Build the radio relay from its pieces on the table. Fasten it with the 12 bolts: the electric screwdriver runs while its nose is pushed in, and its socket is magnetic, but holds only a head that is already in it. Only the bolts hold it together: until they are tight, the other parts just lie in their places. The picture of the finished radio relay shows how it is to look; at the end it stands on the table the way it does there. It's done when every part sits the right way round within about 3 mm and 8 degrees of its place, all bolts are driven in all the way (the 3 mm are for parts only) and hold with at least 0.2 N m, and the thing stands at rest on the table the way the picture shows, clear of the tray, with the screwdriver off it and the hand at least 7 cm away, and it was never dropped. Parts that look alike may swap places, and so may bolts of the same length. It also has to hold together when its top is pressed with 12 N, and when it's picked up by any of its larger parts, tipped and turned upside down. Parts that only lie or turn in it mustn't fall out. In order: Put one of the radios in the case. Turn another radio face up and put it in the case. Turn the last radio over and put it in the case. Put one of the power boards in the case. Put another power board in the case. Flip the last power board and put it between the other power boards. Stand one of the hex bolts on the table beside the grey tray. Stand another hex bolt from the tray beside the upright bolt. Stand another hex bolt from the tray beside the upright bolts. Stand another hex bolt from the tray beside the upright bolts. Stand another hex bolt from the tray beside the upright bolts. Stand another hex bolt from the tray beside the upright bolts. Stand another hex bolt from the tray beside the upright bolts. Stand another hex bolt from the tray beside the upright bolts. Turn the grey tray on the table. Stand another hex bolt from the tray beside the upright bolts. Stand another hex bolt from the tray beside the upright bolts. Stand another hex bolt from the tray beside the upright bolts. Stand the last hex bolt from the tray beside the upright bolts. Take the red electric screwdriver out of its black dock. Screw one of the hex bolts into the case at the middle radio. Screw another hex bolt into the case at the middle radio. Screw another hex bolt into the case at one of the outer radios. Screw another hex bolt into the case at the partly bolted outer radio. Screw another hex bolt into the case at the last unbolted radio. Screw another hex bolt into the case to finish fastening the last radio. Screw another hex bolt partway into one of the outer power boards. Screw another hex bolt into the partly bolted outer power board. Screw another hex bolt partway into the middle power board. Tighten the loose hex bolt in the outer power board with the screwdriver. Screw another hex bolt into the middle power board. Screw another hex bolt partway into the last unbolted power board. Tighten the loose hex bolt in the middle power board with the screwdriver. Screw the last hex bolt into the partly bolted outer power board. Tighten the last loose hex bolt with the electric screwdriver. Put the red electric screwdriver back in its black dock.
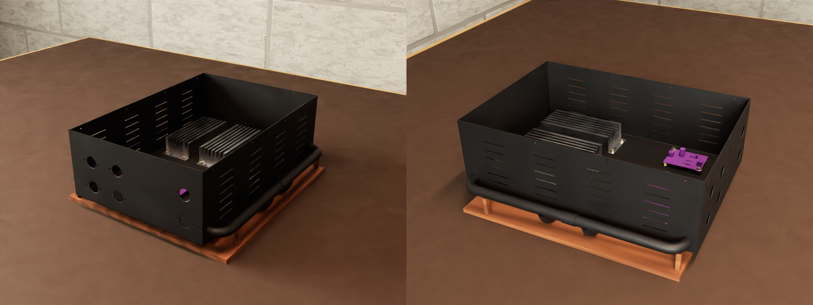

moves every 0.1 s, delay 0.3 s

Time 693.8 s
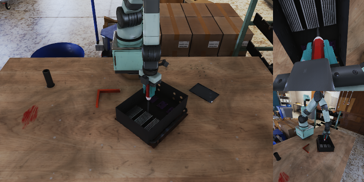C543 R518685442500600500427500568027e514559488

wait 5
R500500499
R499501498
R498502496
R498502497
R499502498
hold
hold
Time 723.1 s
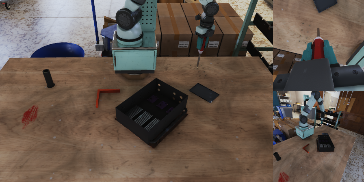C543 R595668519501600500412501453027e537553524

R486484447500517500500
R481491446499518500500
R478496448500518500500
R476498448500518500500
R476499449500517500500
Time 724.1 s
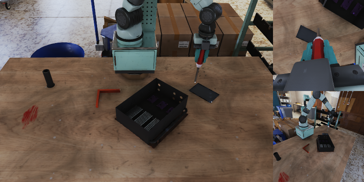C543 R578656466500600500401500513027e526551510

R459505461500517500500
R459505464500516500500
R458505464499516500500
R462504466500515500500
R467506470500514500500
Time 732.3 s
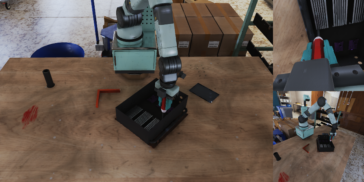C543 R536688424500600499426500568027e520570479

hold
R500501500
R500502500
R500503500
hold
R500503500
R500503500
hold
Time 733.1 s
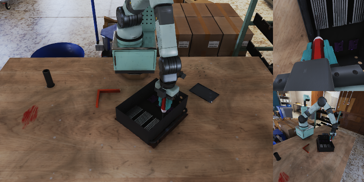C543 R536688424500600499426500568027e521570479

R499504500
hold
hold
hold
R500503500
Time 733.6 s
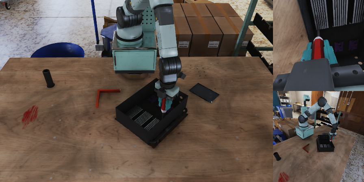C543 R536689424500600500426500568027e521571479

hold
hold
R500504500
hold
hold
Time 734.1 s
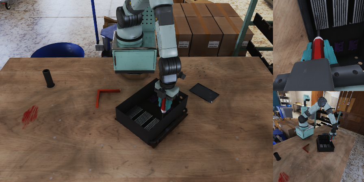C543 R536689424500600500426500568027e521571478

hold
hold
hold
hold
R500504501
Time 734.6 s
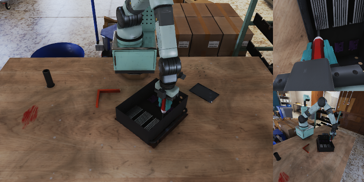C543 R536689424500600500426500568027e521571478

hold
hold
hold
hold
hold
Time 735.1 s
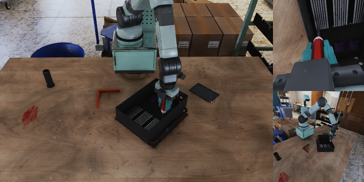C543 R536690424500600499426500568027e521571478

hold
R499504500
hold
hold
hold
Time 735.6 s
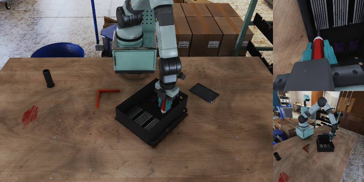C543 R536690424500600499426500568027e521571478

hold
hold
R500504500
hold
hold
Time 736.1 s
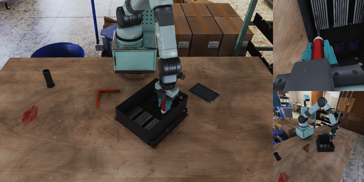C543 R536690424500600499426500567027e521571478

hold
hold
Re506502501
hold
R500502501
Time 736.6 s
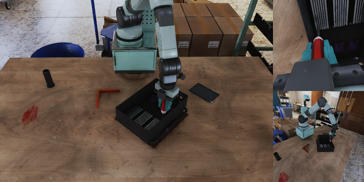C543 R536690424500600500426500567027e521571478

R499499500
R499497500
R499496500
R500495500
R500493500
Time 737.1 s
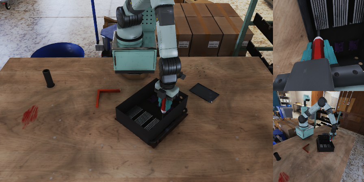C543 R536689424500600499426500567027e523571479

R500493500
hold
hold
hold
hold
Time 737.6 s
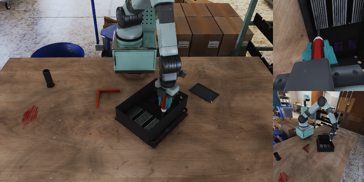C543 R536687424500600499426500568027e522570480

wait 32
R500494500
R500483501
R500471501
R499462500
R499458500
R501460501500499500500
R506463503500498500500
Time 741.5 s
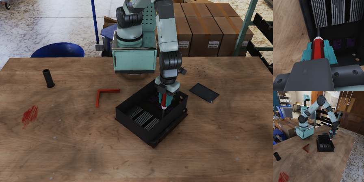C543 R536681425500600499426500568027e521567483

R511469507500496500500
R516474512500494500500
R520480517500493500500
R524487521500491500500
R530493524500489500500
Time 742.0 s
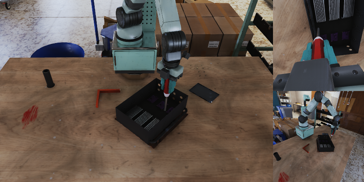C543 R537662426500600499424501565027e519558492

R534496528500488500500
R537499532501487500500
R540499534500485500500
R543499536500484500500
R544500538500483500500
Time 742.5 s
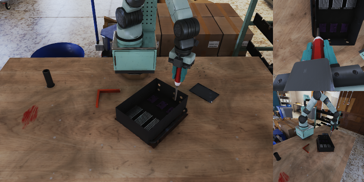C543 R551656437500600499414501552027e521554500

R542500539501483500500
R539500542501483500500
R533499543500483500500
R528500546500483499500
R524500548500483499500
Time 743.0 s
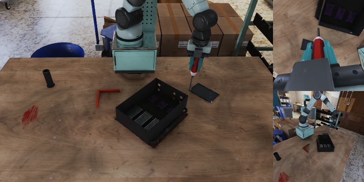C543 R572656455500600499403500526027e526553507

R523500549500483500500
R523499550500483500500
R522499551501483500500
R520500553501483500500
R517503553500483500500
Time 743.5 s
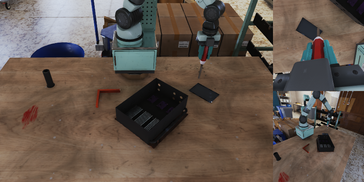C543 R587656479501600499400500495027e529551515

R514507554500483500500
R511512555500483500500
R506519553500483500500e511504506
R503523552500483500500e512506501
R500526550500484500500
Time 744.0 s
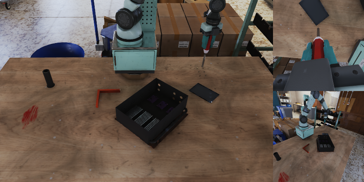C543 R597658506501600500406501466027e533551523

R498527549501485500500e518510504
R497527549501485500500
R497525547500485500500
R499524546500485500500e522513514
R499522540500487500500
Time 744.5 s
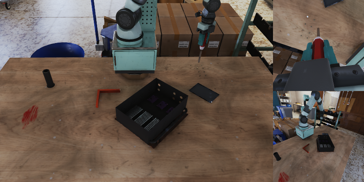C543 R598670533501600500420500440027e540554526

R499520532500490500500
R498518524500492500500
R499517516501495500500
R499516509501497500500
R500516504500499500500
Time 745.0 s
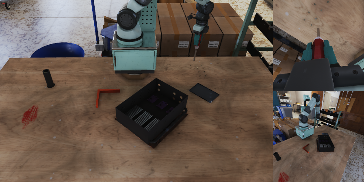C543 R597682554500600500437500423027e550560533

R500513501
R500507500
hold
hold
hold
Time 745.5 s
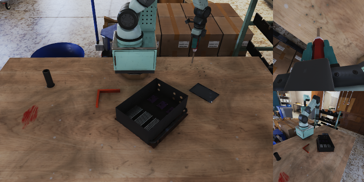C543 R597691559500600500441500420027e556565537

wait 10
R499500499
R498500498
R497499496
R496499496
R496499496
R497500497
